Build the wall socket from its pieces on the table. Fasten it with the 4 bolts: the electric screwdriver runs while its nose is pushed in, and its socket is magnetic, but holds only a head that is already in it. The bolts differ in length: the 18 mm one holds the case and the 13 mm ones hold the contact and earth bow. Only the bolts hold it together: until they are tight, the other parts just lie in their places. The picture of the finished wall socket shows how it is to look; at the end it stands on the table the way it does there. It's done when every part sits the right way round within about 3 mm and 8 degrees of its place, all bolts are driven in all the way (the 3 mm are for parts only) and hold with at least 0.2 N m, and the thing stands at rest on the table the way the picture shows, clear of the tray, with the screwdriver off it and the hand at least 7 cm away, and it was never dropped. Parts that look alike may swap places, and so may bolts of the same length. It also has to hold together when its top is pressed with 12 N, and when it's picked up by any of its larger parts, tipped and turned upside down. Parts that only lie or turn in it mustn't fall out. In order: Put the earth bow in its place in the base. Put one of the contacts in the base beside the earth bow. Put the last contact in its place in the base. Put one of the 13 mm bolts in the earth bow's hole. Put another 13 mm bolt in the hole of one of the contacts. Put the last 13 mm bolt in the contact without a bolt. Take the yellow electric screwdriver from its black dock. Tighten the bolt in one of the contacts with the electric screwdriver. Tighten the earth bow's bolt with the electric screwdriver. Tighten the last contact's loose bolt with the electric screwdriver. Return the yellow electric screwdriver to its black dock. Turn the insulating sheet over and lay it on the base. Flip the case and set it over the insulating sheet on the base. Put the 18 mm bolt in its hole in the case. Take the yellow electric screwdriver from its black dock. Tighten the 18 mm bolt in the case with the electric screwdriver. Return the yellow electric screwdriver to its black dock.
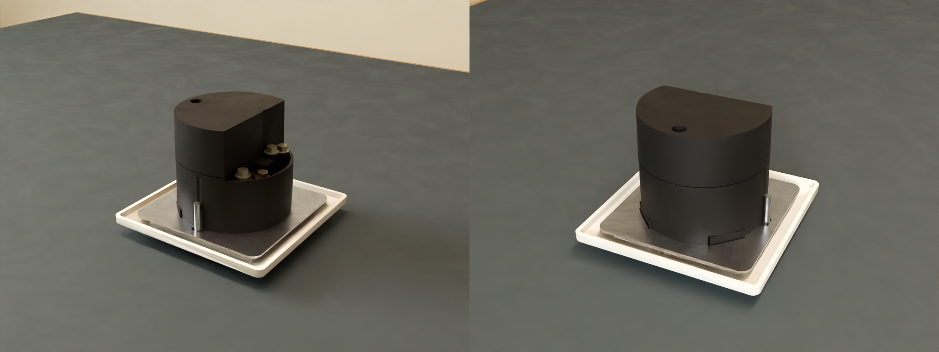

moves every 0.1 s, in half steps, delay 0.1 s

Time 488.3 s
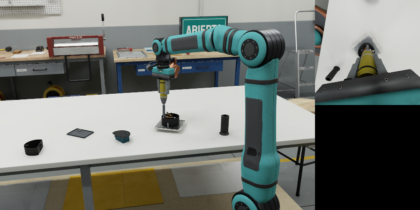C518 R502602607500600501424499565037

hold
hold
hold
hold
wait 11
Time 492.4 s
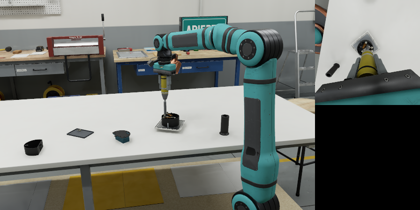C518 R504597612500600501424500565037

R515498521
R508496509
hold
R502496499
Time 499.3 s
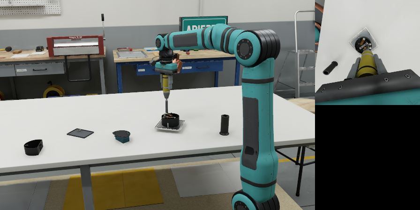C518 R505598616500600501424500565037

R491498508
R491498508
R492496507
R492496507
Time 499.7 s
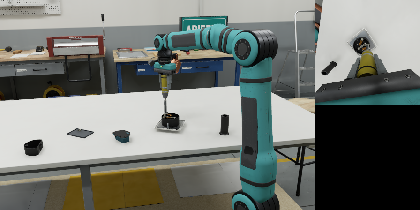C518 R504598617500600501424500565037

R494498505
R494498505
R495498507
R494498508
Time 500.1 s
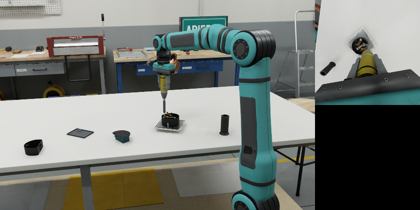C518 R502599618500600501424500565037

R492498509
R494498508
R495498507
R498500501
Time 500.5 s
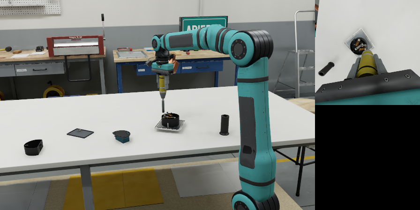C518 R501599620500600501424500565037

R500502500
R502504499
R503502497
R505500496
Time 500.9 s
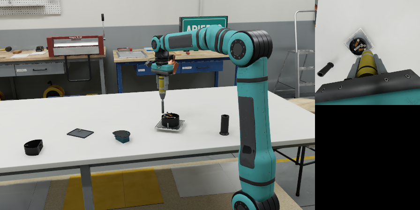C518 R500600620500600501424500565037

R506496495
R506494495
hold
R505494496
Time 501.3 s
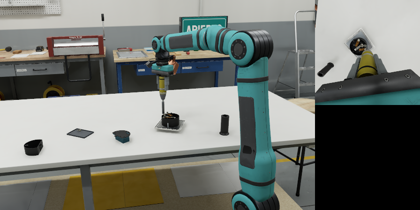C518 R501601620500600501424500565037

hold
hold
hold
R502492499
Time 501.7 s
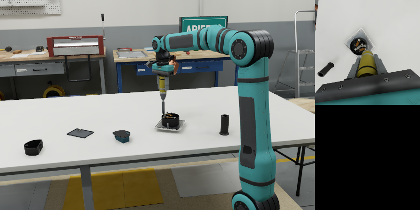C518 R501601620500600501424500565037

R500490500
hold
hold
hold
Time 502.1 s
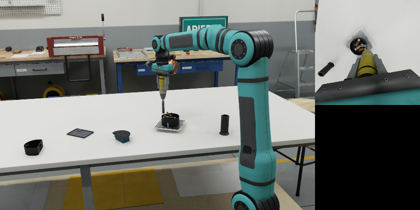C518 R501600620500600501424500565037

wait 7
R503492497
R502490499
R499486498
R496484498
R496484498
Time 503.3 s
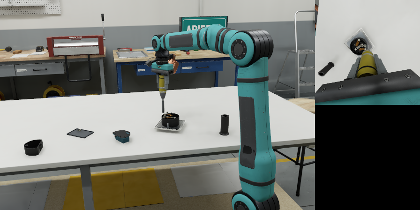C518 R500599620500600501424500565037

R497484500
hold
R502492499
hold
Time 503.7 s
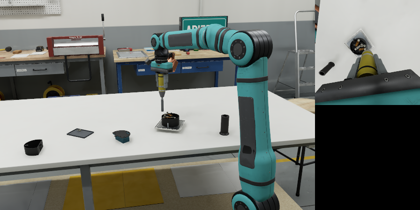C518 R500597620500600501424500565037

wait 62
R507496496
R510496494
R512498492
R511498491
R512500492
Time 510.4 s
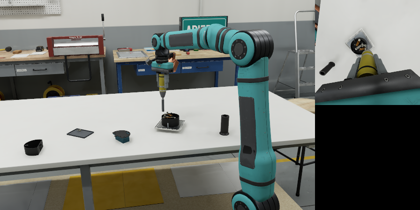C518 R501598619500600501424500565037

R513500491
R515498493
R512498492
R512498492
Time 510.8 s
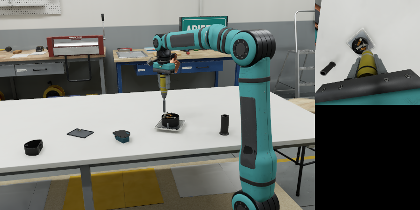C518 R503598618500600501424500565037

R512498492
R515498493
R515498493
R515500493
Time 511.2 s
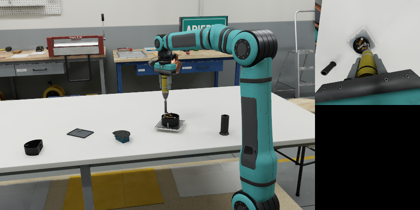C518 R504599617500600501424500565037

R513500494
R509502495
R504502499
R503504500
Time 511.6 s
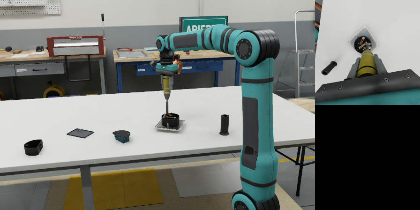C518 R506600616500600501424500565037

R501502502
R500500500
R498496501
R497494500
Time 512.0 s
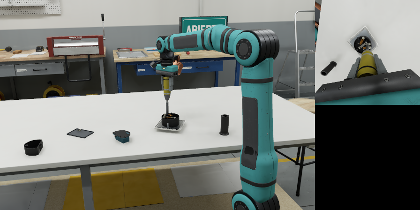C518 R506601617500600501424500565037

hold
R497494497
hold
R500494497
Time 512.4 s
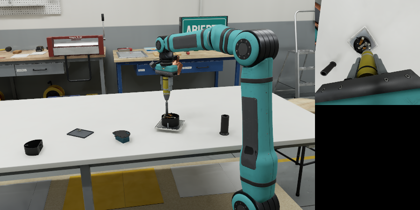C518 R506601617500600501424500565037

hold
R504492499
R506492498
hold
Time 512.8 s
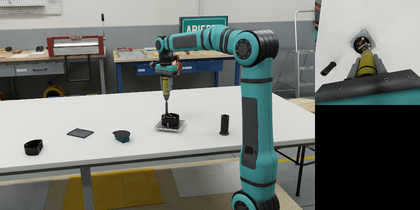C518 R505600617500600501424500565037

hold
hold
hold
hold
R502494499
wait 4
R502492499
R503488497
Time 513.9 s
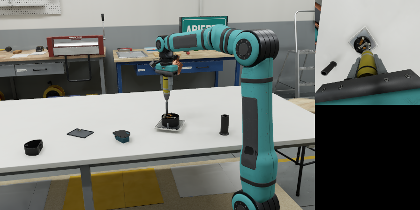C518 R506600617500600501424500565037

R502484493
R502482490
R501482489
R502486490
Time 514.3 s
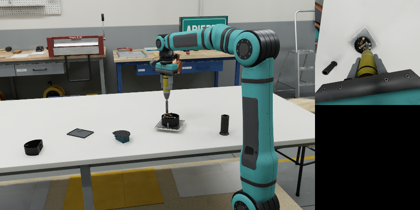C518 R506598616500600501424500565037

R502490493
hold
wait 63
R498496501
R497498505
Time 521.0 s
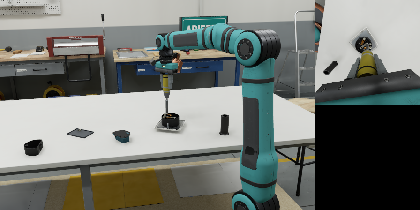C518 R506597615500600501424500565037

R497498508
R495498510
R497496508
R497498508
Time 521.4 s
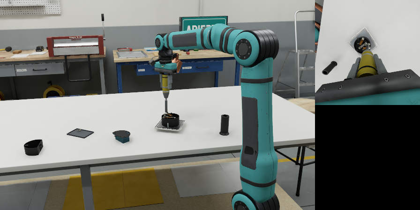C518 R505598617500600501424500565037

R497498508
R497498508
R497496508
R497496508
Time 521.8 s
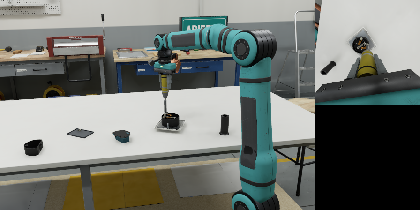C518 R504598619500600501424500565037

R495498507
R495500507
R495500507
R494500508
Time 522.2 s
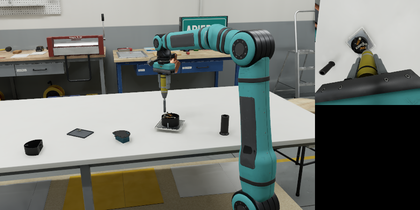C518 R503599620500600501424500565037

R497500505
R500502503
R503502500
R504502499
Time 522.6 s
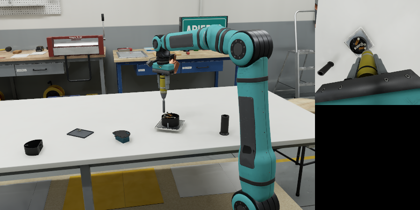C518 R502600621500600501424500565037

R503500497
hold
R503496495
R503494495
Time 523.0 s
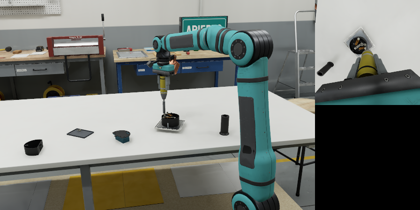C518 R502601621500600501424500565037

R502494493
hold
R502496496
hold
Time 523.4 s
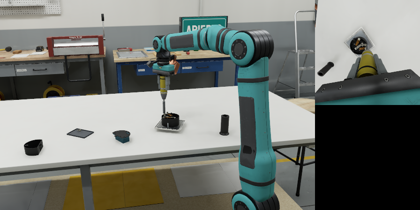C518 R502600620500600501424500565037

R502494499
R501492502
hold
hold
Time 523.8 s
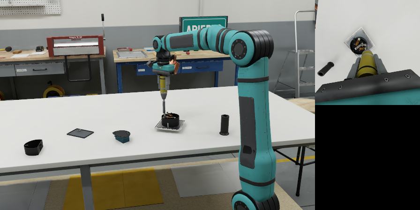C518 R502600620500600501424500565037

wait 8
R503492497
R503490497
R500486497
R495482497
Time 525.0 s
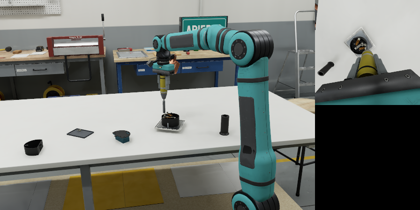C518 R502599620500600501424500565037

R492482497
R492484497
R495488497
hold
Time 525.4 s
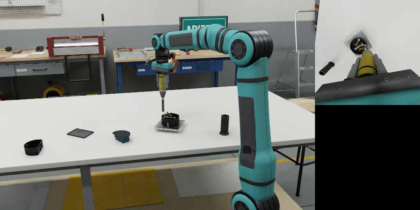C518 R501598620500600501424500565037

hold
hold
hold
R503494497
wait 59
R503496497
R506498495
R509500492
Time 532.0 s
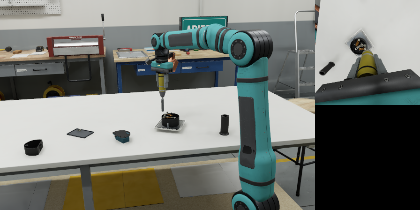C518 R500597620500600501424500565037

R512502490
R511502491
R509502492
R509502492
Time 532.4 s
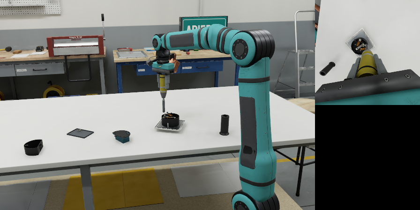C518 R502598619500600501424500565037

R509502492
R509502492
R506502495
R505502496
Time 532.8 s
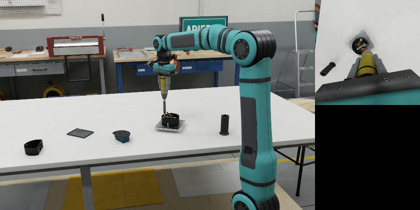C518 R503599618500600501424500565037

hold
R502498499
R500498497
R502500496
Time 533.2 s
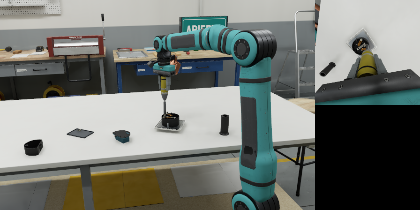C518 R503600618500600501424500565037

R502502496
hold
R502504499498500501500
R502504499
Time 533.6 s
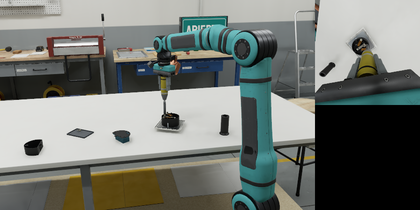C518 R503600617500600502424499565037

hold
hold
R500502497
hold
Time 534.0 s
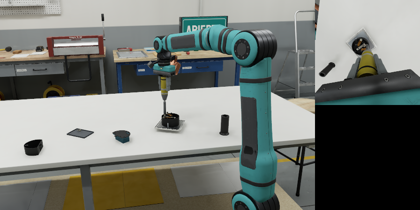C518 R503601618500600502424499565037

hold
hold
hold
hold
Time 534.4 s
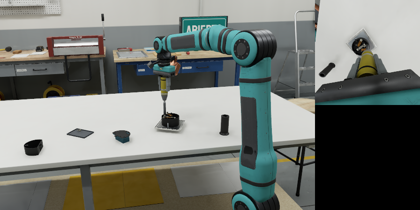C518 R503601617500600501424499565036

hold
hold
hold
hold
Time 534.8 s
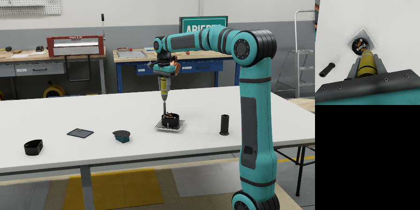C518 R503601617500600501424499565036

hold
hold
hold
hold
R502500499
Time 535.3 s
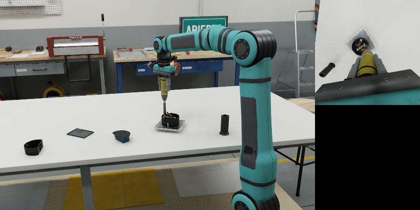C518 R503601617500600501424499565036

R500502497
hold
R502502496
R503502497
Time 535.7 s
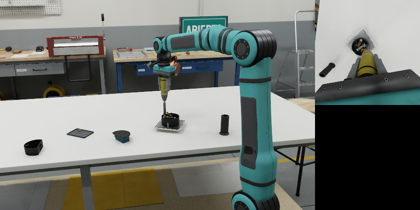C518 R503601617500600501424499565036

hold
R503502500
hold
R500504500
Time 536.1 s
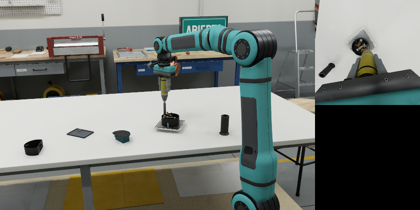C518 R503602617500600501424499565036

hold
hold
R500502497
R500504497
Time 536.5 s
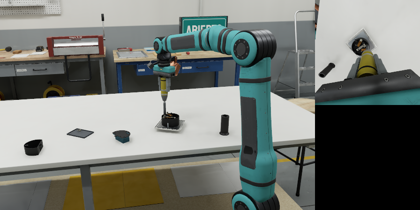C518 R503602618500600501424500565036

hold
R502504499
R502504499
R502504499
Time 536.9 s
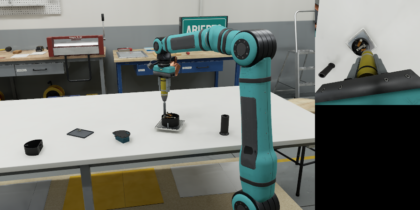C518 R503602617500600501424500565036

hold
R500504497
hold
hold
